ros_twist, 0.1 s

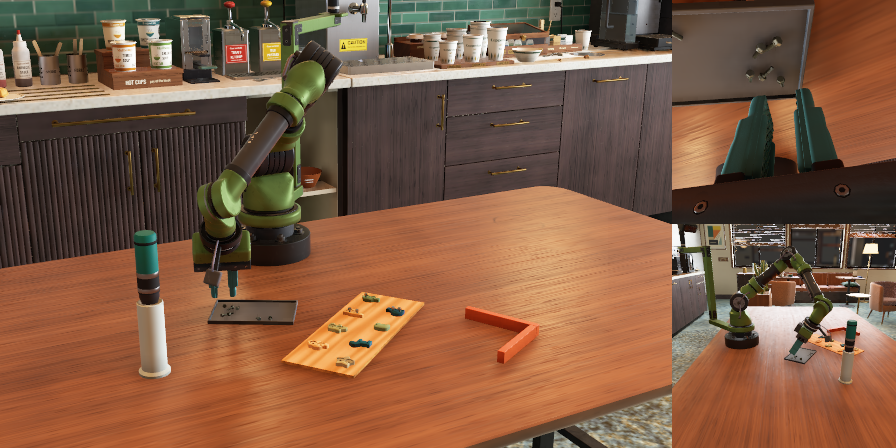R 39 -315 46, -22 45 -87, -90 -44 0, 21. Camera 664 -1599 605, -29 91 -30, 95 31 0

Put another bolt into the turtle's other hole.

twist: {linear: {x: -0.006, y: 0.019, z: -0.030}, angular: {x: 0.00, y: 0.00, z: 0.00}}
gripper: {position: 0.011}
